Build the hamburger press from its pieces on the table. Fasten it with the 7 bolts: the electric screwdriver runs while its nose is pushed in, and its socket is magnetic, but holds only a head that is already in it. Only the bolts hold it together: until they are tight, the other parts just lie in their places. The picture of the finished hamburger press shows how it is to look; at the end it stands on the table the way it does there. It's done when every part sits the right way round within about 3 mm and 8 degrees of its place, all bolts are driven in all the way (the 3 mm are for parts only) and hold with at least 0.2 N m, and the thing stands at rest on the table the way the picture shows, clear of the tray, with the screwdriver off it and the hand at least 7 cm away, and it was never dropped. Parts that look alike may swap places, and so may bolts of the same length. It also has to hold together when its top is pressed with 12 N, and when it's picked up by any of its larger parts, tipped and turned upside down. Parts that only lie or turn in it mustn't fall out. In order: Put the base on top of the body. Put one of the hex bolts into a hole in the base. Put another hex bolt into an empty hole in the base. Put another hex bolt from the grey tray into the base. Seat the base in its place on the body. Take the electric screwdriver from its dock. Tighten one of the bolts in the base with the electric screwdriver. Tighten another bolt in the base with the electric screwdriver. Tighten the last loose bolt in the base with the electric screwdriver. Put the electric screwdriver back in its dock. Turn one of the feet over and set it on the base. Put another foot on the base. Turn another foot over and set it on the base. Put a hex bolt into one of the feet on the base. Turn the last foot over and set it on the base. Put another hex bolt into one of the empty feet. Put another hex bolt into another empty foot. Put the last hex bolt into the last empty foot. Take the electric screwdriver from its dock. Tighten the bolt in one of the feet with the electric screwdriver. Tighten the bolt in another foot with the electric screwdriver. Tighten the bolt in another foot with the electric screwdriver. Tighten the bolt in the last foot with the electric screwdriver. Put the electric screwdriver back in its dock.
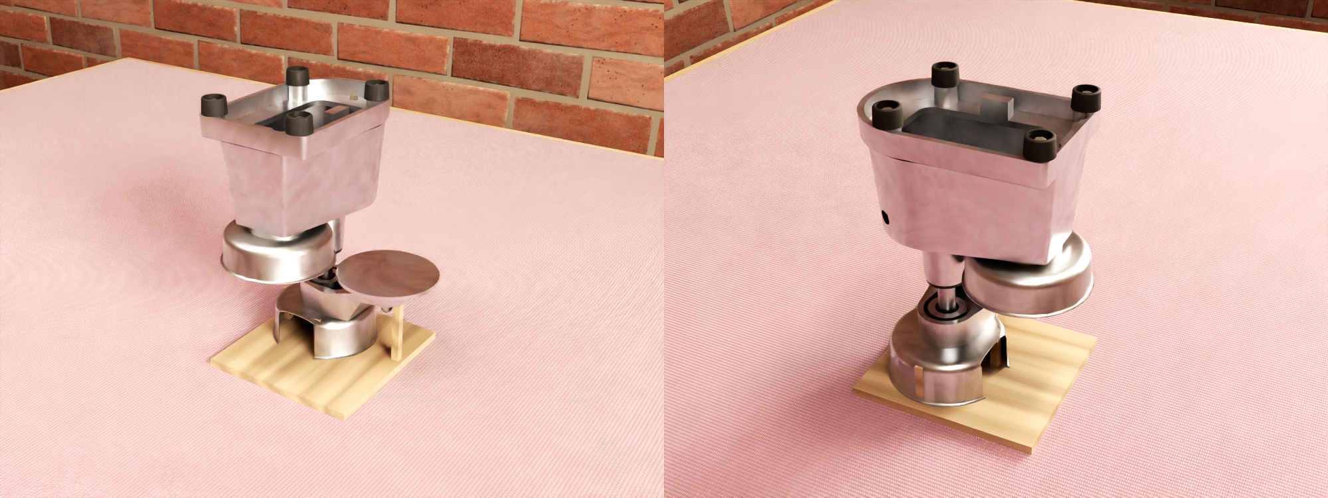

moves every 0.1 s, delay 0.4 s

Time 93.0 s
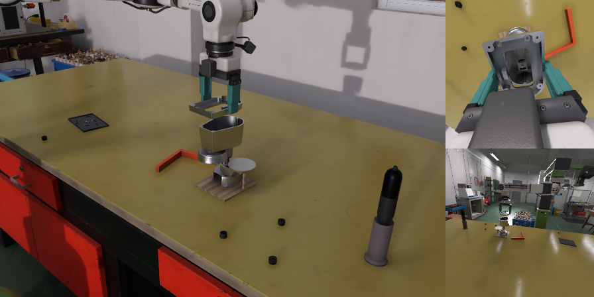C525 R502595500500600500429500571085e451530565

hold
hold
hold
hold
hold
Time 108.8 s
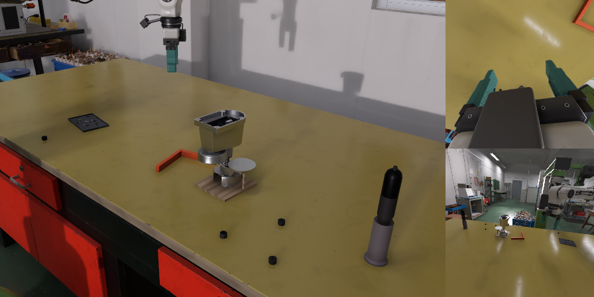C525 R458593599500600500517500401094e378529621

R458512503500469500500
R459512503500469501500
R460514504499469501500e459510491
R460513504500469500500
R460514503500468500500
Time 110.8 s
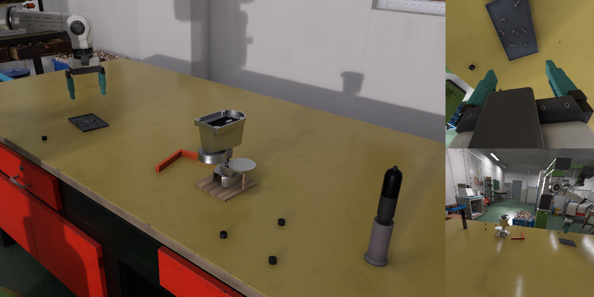C525 R388618598500600500585500552094e306550594

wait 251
R500499501
R500498506500504500500
R501497512500509500460
R501496518500514500460
R501498523500519500460
R502504526500524500460
R502510527501527500460e508490511
R502515524507526501460
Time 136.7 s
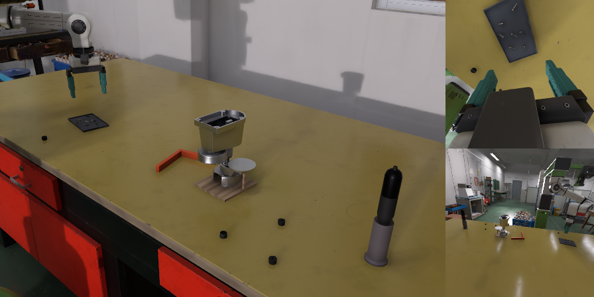C525 R388617602500600500590500544094e307547596

R502518521513523500460
R502516516519519499460
R500512512524515497463
R500509509526512496500
R500508509526511495500
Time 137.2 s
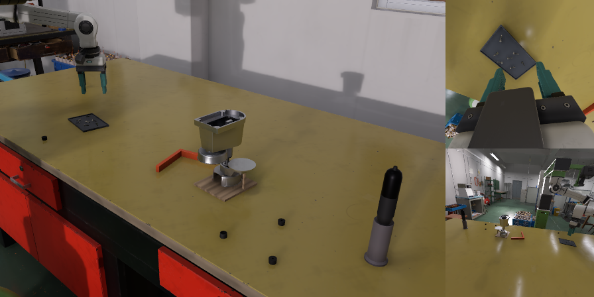C525 R389622615500600506600500502052e310543600

R501508509526511494500e484514479
R501507508525511493500
R501506506523510493500
R501507505519508493500
R500508503513505495500
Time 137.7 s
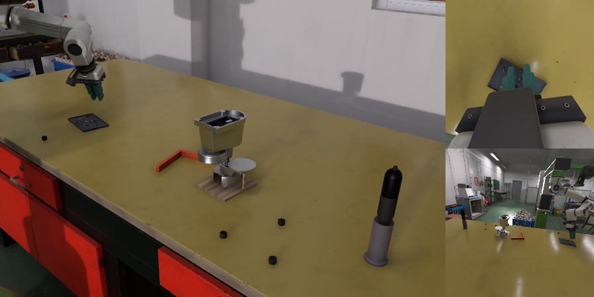C525 R390628622512588546597499475010e304548593

R500509501508503497500e496512487
R500506500
hold
R500500500500500500500
R500500500
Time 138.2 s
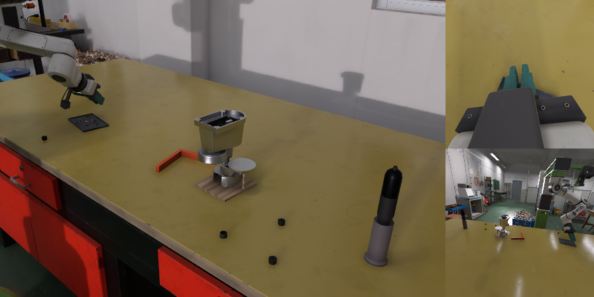C525 R390632624529567569592500461010e297557581

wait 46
R496502500
R488506500
R482509500
R480510500
R480511500
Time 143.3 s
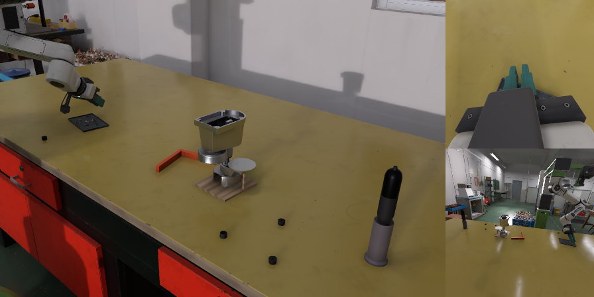C525 R389634625530565570592500460010e297557581

R481511500501499500500
R486511499
R494511499
R498508500
hold
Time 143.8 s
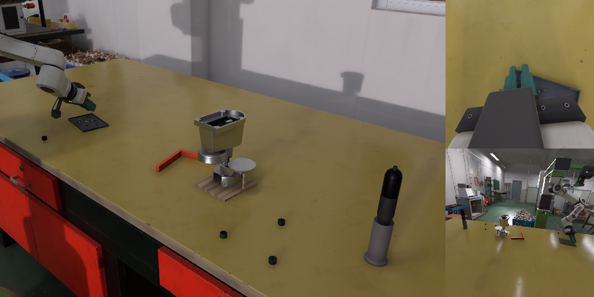C525 R379639625530565570592500461010e292555574

R500500499
hold
hold
R500500500
hold
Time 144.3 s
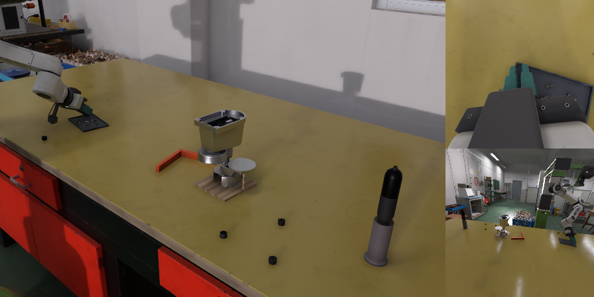C525 R378643625530564571592500461010e291557572

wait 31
R500501499
R500503499
R500503499
hold
R500501500
R500500500500500500490
hold
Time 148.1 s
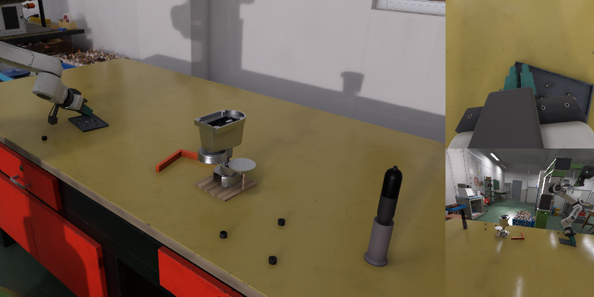C525 R378644624530564570592500461010e292558572

hold
hold
hold
hold
hold
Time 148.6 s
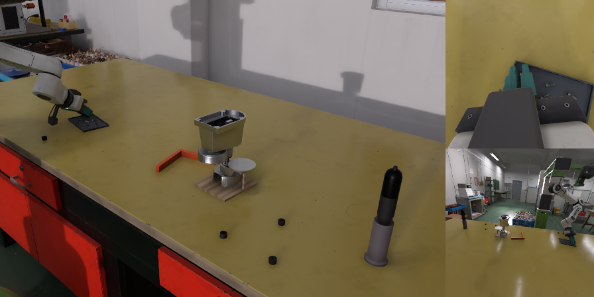C525 R378644624530565570592500461008e292558571

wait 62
R501496500
R503487500499500500500e500489508
R511479499498500501500
R526475498495500502500
R541473496492500503500
R547473495491500504500e535495548
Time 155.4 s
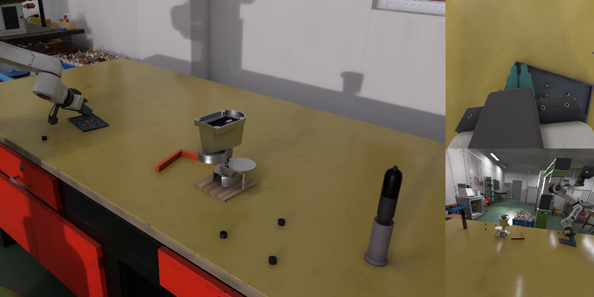C525 R378642624530565570592500461006e291556573

R547474495491500504500
R546474495491500504500
R545474493491500504500
R546474490491500504500e547499534
R546474486491500504500
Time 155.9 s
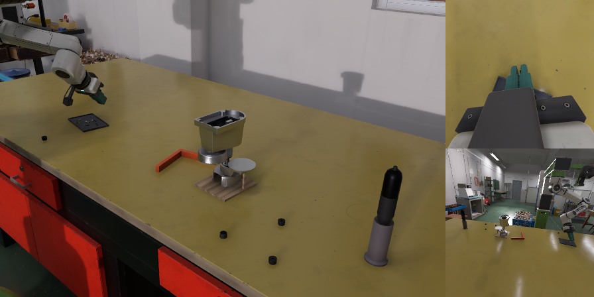C525 R398628622526575561592500461006e305553593

R545474483491500504500e552499528
R544475481491500503500
R543476481491500503500e554497520
R543477479491500504500
R543478477491500504500
